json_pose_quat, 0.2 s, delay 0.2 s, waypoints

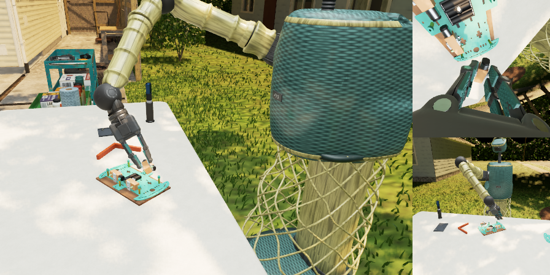R 681 24 124, -39 43 -82, -91 -1 42, 25. Base. Camera 777 937 599, -29 -87 -40, -95 31 3
{"arm": {"position": [0.681, 0.024, 0.124], "rotation": [0.002, -0.642, 0.704, 0.302], "gripper": 0.025}, "base": [0.000, 0.000, 0.000]}

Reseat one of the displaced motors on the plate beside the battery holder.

{"arm": {"position": [0.674, -0.003, 0.118], "rotation": [0.056, -0.739, 0.614, 0.270], "gripper": 0.014}, "base": [0.000, 0.000, 0.001]}
